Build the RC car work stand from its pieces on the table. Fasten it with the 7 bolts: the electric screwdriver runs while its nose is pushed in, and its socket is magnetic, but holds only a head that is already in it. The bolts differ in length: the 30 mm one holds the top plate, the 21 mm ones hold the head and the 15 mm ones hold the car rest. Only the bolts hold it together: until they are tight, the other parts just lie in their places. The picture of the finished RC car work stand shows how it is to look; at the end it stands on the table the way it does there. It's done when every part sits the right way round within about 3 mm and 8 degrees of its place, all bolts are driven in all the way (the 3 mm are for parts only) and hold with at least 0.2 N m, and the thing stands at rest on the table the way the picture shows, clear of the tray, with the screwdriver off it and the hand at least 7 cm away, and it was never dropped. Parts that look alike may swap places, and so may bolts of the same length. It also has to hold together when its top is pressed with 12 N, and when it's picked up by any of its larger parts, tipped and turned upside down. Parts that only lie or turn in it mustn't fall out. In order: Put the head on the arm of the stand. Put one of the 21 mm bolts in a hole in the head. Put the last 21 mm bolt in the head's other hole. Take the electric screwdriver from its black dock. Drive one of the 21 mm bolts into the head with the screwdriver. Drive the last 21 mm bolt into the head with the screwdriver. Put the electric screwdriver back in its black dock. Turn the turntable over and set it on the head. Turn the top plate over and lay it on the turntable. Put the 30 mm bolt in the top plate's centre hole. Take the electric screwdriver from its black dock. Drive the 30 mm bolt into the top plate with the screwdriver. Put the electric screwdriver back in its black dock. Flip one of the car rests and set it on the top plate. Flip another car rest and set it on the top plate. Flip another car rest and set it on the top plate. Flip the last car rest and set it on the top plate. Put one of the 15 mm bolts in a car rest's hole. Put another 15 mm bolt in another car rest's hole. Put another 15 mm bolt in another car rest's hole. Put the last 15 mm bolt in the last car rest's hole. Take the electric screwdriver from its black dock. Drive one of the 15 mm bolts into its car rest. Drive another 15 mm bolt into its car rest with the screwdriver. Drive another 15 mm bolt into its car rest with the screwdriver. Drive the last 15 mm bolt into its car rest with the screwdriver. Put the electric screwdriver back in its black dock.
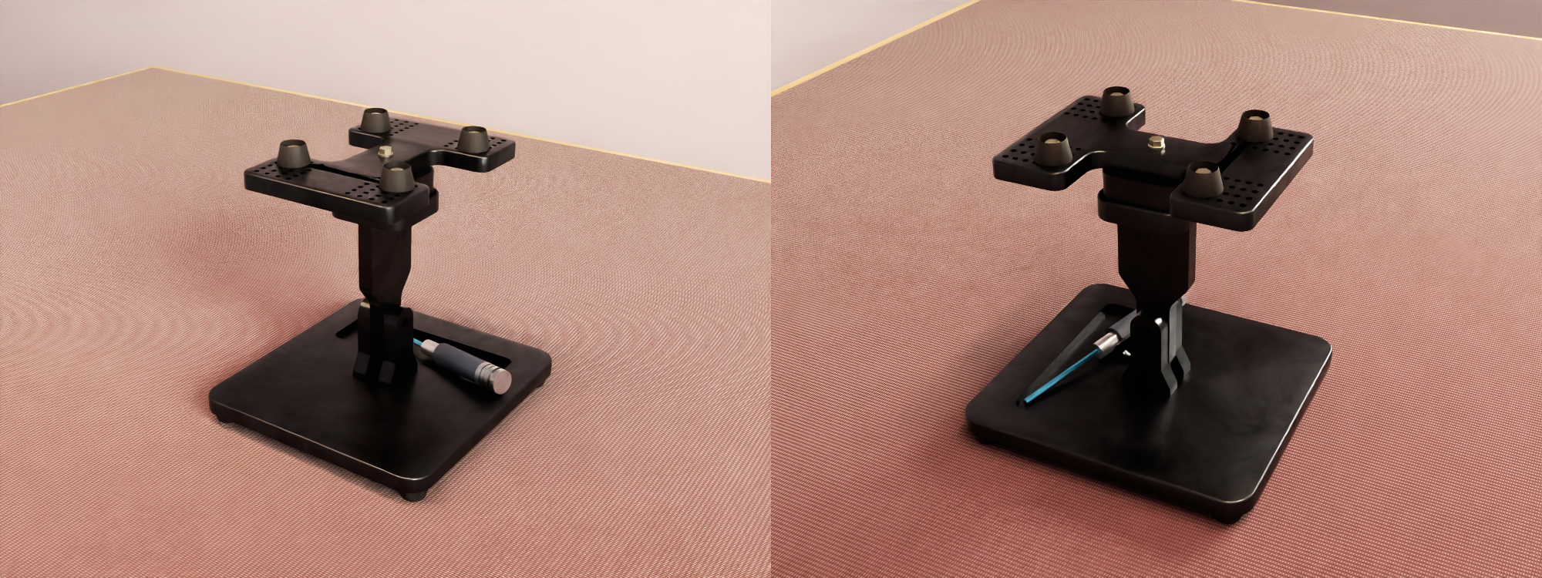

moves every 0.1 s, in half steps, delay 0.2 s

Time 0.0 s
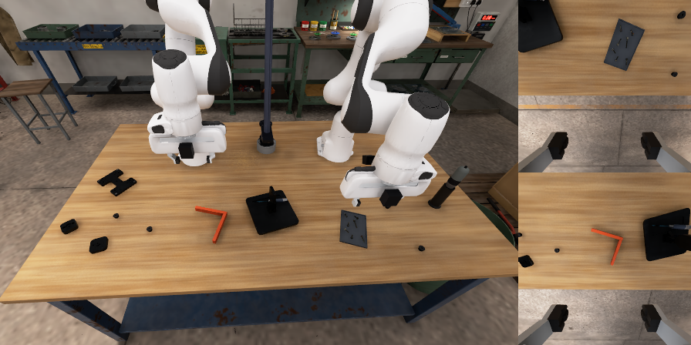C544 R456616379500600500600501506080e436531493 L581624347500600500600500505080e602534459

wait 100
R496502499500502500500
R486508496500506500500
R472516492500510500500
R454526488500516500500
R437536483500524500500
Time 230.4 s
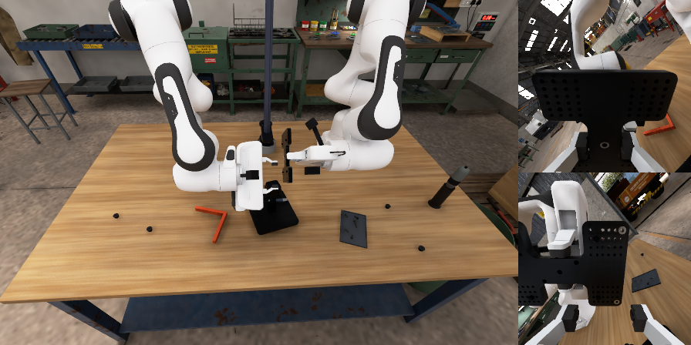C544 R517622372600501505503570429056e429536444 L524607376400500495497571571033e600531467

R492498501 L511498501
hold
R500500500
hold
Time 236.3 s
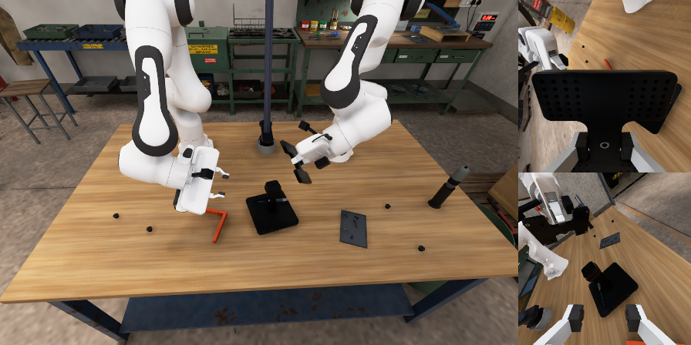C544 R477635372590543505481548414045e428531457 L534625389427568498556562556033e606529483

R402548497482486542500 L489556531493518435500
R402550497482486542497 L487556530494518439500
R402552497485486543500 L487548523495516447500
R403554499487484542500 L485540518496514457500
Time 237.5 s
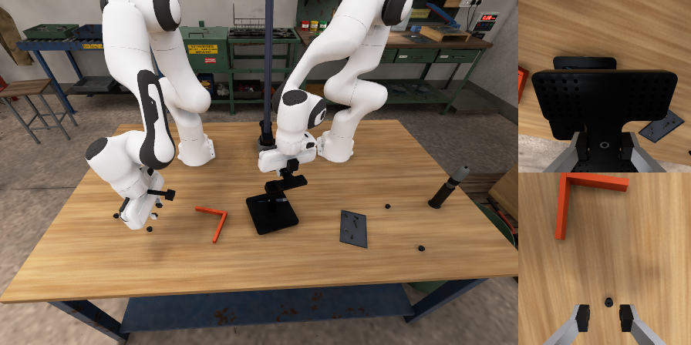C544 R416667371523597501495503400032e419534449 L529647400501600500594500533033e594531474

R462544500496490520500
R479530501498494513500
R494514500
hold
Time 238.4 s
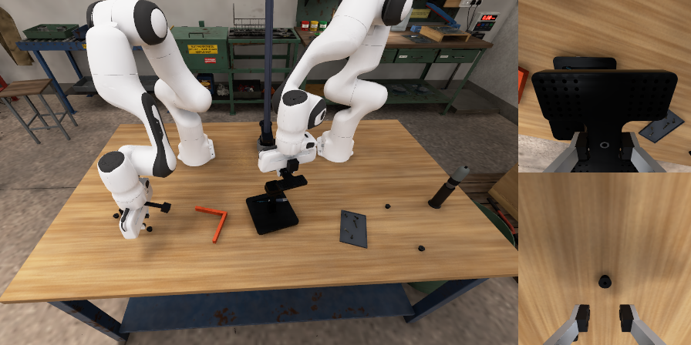C544 R403681371500600500506500400032e412540439 L529647400501600500594500533033e594531474

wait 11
L495498497
L489500491
L478502484
L468502473500502500500
L462502468
L463506470
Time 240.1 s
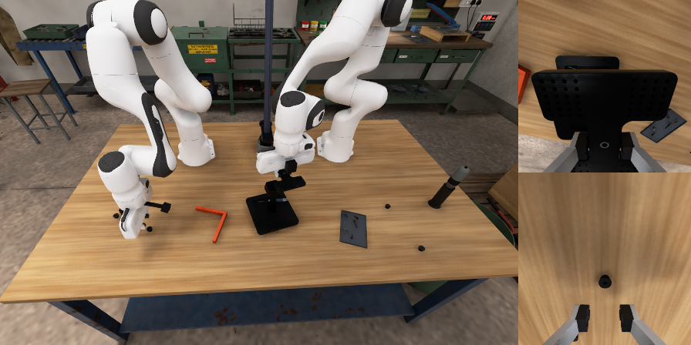C544 R403681371500600500506500400032e412540439 L526647398501600500594500533033e592531472

L470510479
L480512486
L489512491
L495512497
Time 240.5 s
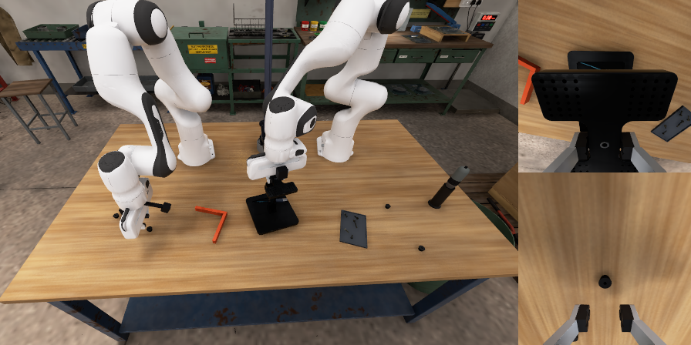C544 R403681371500600500506500400032e412540439 L519649392501600500595499532033e588534464

L500512500
L500510500
L500508500
L500504500
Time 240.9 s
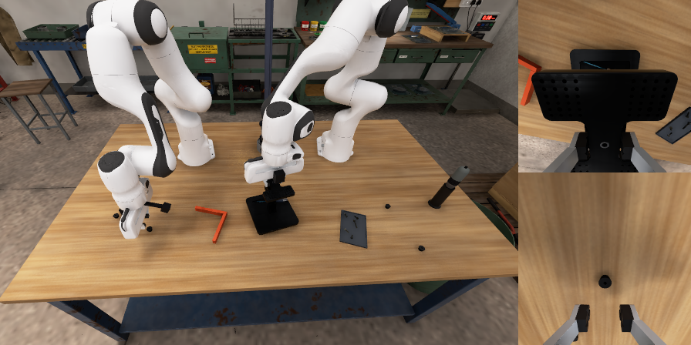C544 R403681371500600500506500400032e412540439 L518652391501600500595499532033e587535462

hold
L500502500
hold
hold
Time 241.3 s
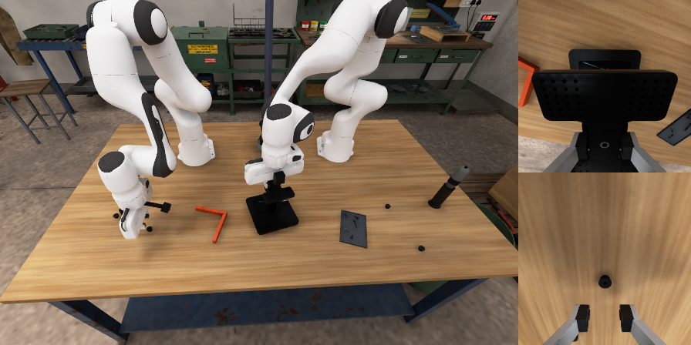C544 R403681371500600500506500400032e412540439 L518653391501600500595500532033e586536461

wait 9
L500502500500502500514
L500502500500502500511
hold
hold
L500496500
L500490500
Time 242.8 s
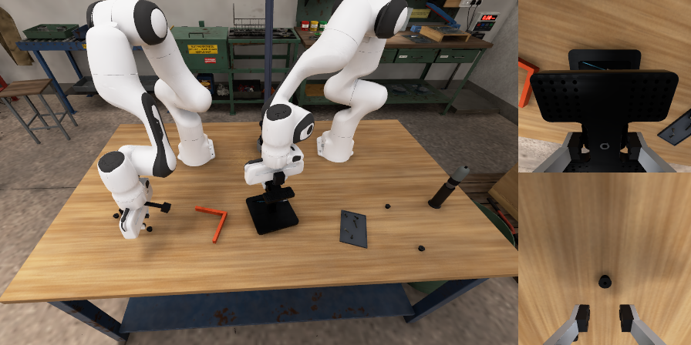C544 R403681371500600500506500400032e412540439 L518653391500600500595500532044e586536461

L500480500
L500468500
L500458500
L500456500
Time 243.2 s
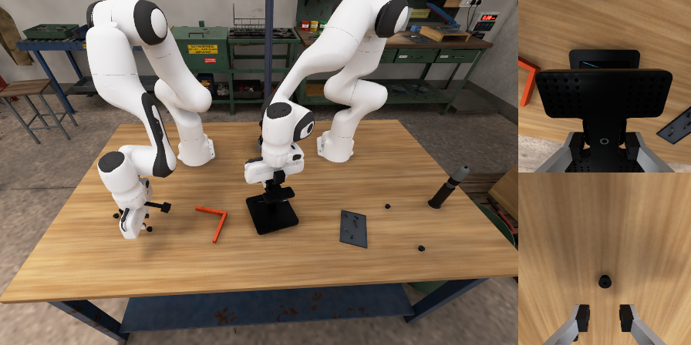C544 R403681371500600500506500400032e412540439 L518651391501600500595500532044e587535462

L500462500
L500474500
L500484500
hold
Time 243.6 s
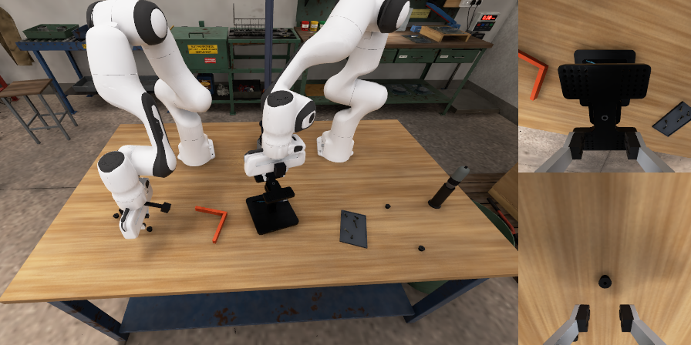C544 R403681371500600500506500400032e412540439 L518643391500600499595500532044e589533466

hold
hold
hold
hold
hold
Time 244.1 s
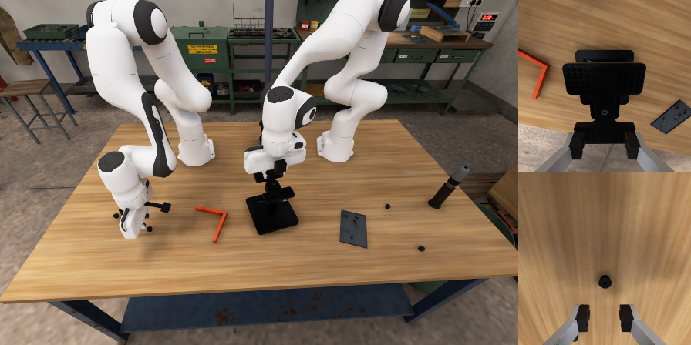C544 R403681371500600500506500400032e412540439 L518641391500600500595500532044e590533467

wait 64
L502498499
L510496499
L522492497498500501497
L542494492498502501507
L562500490496504499490
L582510487493506498495
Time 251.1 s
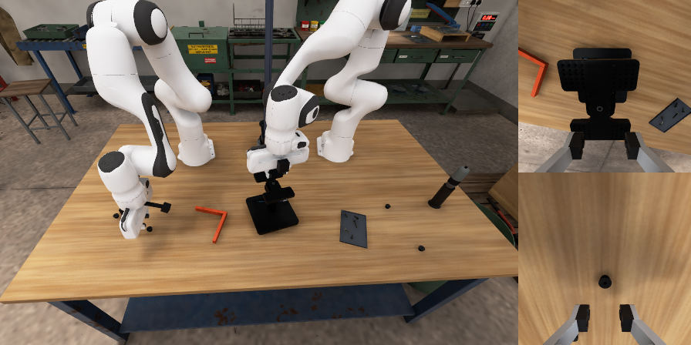C544 R403681371500600500506500400032e412540439 L521640391500600499595500531042e591532469

L591520488491508499491
L596532485491508499500
L594538485491508499491
L595544487493508498500
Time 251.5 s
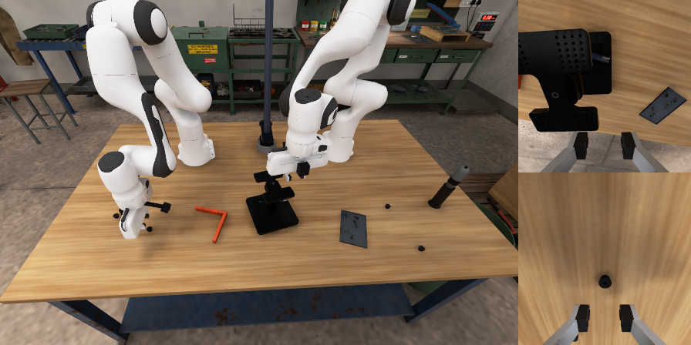C544 R403681371500600500506500400032e412540439 L538643388500600494596501526036e596530474

L593546488491508499496
L592550486491508497500
L590550486491506497496
L589550487491506497500
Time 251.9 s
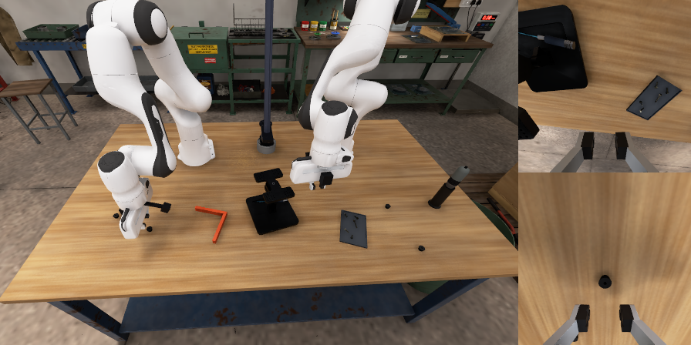C544 R403681371500600500506500400032e412540439 L558652385500599488598502520023e599530474

L588552485491508497497
L584556486491508499500
L583560489491508499500
L581562490491506497500e502524432
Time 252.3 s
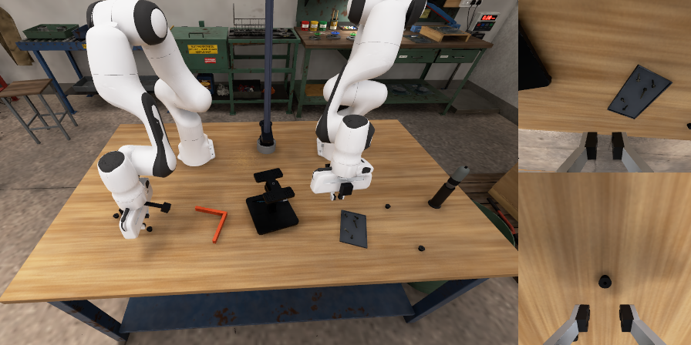C544 R403681371500600500506500400032e412540439 L576663382501598481599501514016e600531467

L576564489492506496500
L563562492493506498500
L550556492493504498503
L532542494495504497500
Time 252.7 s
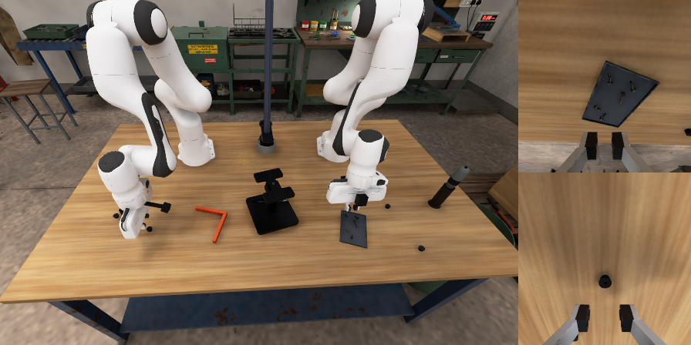C544 R403681371500600500506500400032e412540439 L593676380502597476600500509016e601536453

L519526494
L508512497497500499497
hold
hold
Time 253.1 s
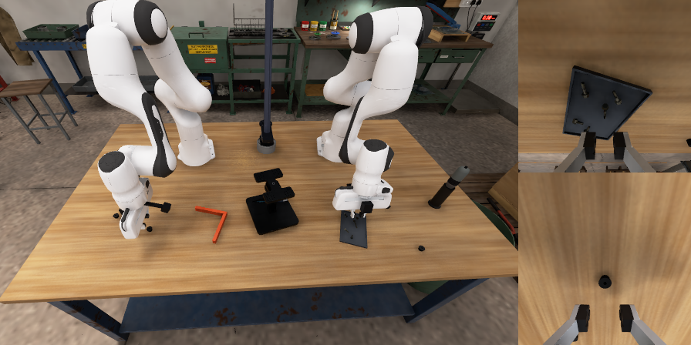C544 R403681371500600500506500400032e412540439 L599684379502596473600500506019e598543442

hold
hold
hold
hold
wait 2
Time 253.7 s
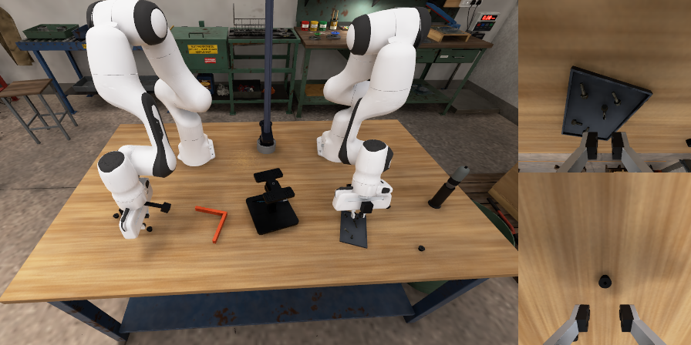C544 R403681371500600500506500400032e412540439 L599684379502596472600499506015e596543441

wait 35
L500502500
L500508500
L500516500501502502500
L500526500
L499532498500502500500
L500530500
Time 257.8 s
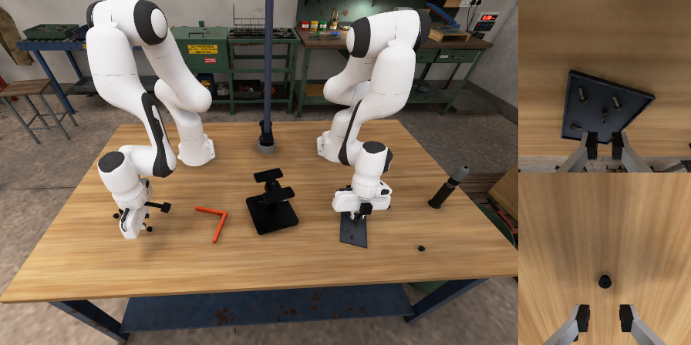C544 R403681371500600500506500400032e412540439 L599685379502596473600500506015e596544440

L500520500
L502514499
L499508498
hold
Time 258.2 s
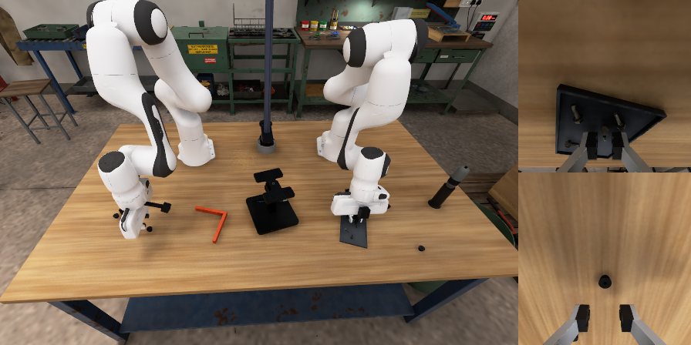C544 R403681371500600500506500400032e412540439 L599691379502596473600500505015e593549434

L500502500
hold
hold
L499502498500500500496
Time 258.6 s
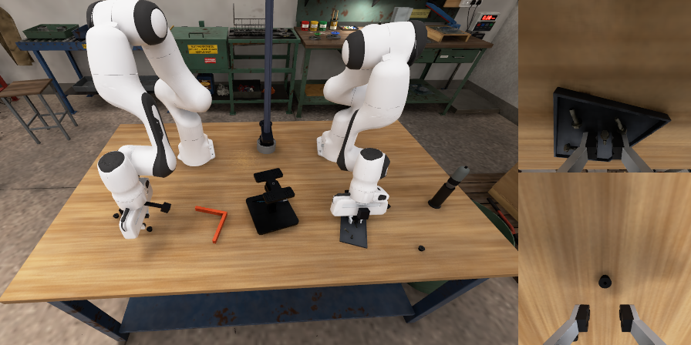C544 R403681371500600500506500400032e412540439 L599692379502596473600500505015e593550433

L500500500
L500500500500500500497
hold
L500500500500500500497
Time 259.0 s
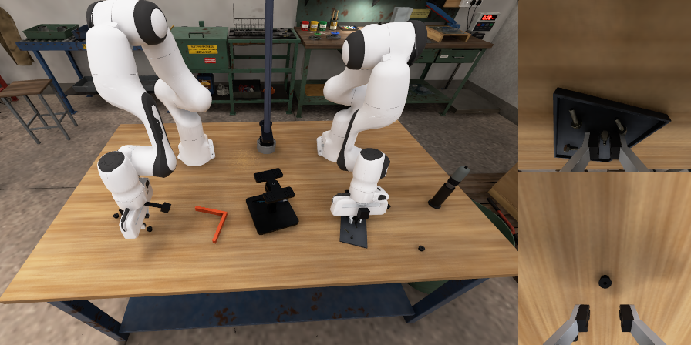C544 R403681371500600500506500400032e412540439 L599692379502596473600500505009e593550433

hold
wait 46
L500494500
L500486500500502500500
L497468499499506498500
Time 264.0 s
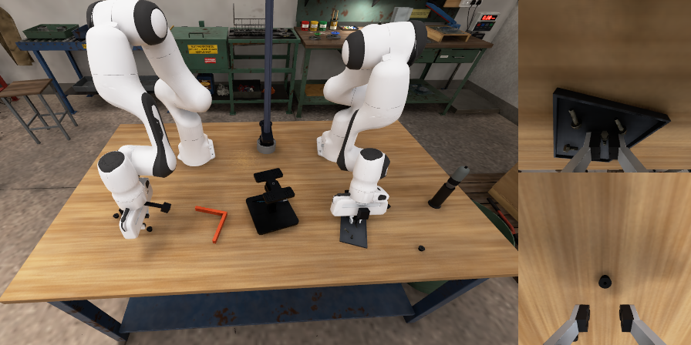C544 R403681371500600500506500400032e412540439 L599692379502596473600500505008e593550433

L494452500501512496500
L483432499503526491500
L473422501504538486500
L462414500504548480500
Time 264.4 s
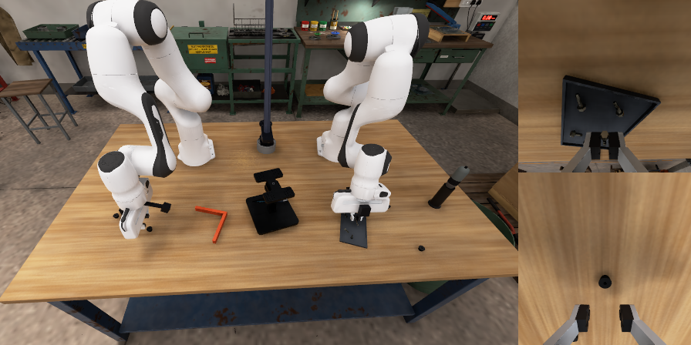C544 R403681371500600500506500400032e412540439 L598686379502596473600498500008e595545439

L453414503507556477500
L442416503509558476500
L436420505511556475500
L428426505513552475500
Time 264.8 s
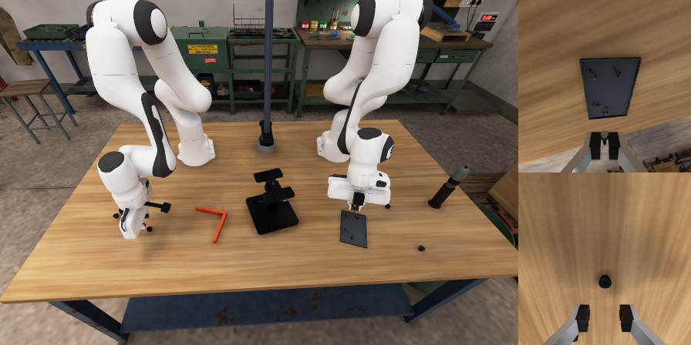C544 R403681371500600500506500400032e412540439 L591669379506596474593485467008e602534457

L423430503514550474500
L419436504516546473500
L417438505518540473500
L415442505520534470500
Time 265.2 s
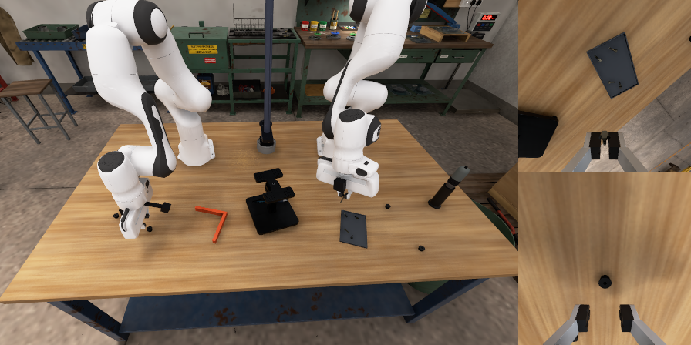C544 R403681371500600500506500400032e412540439 L577654380514597479569475432008e603530472

L415444503521530470500
L411448505523524469500
L409454505525520466500
L408460508525514466500
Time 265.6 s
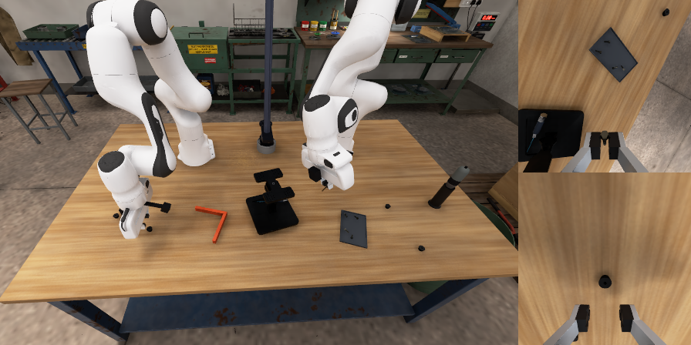C544 R403681371500600500506500400032e412540439 L559641381529595486543474413008e599530473

L408464508526508464500
L403470507525504462500
L401478508526500459500
L402488510525496456500
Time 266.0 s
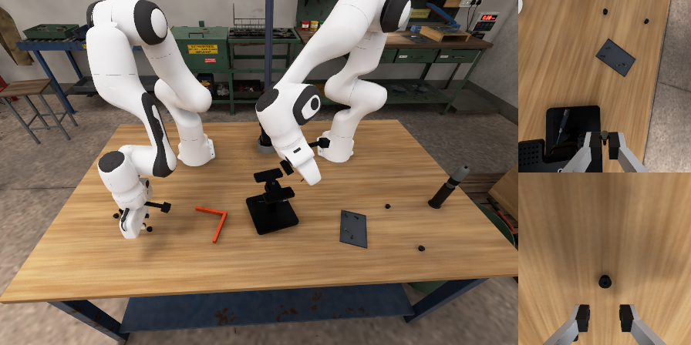C544 R403681371500600500506500400032e412540439 L540632383550587499527483405008e587534464

L406500510525492454500
L415522512525490454500
L430542513523490454500
L452556514518490460500
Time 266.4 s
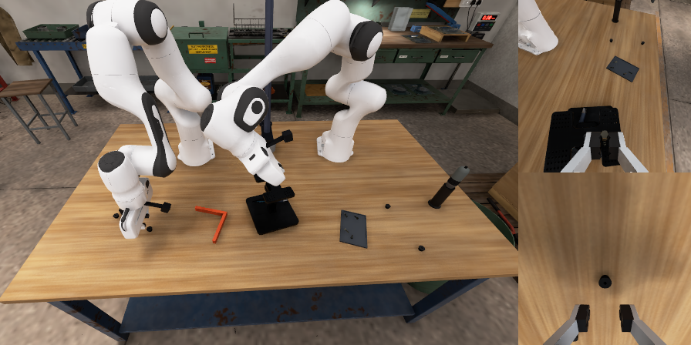C544 R403681371500600500506500400032e412540439 L520628385572568514525494403008e566551448

L472560511514492466500
L491550505511494475500
L501540504505496484500
L504520501501498491500
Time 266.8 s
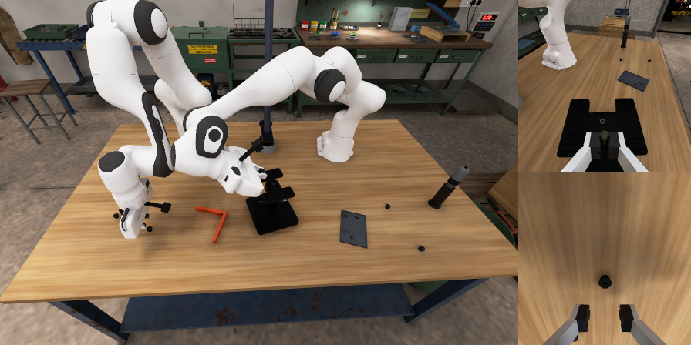C544 R403681371500600500506500400032e412540439 L509636388585544527531500405008e547579440

hold
hold
hold
hold
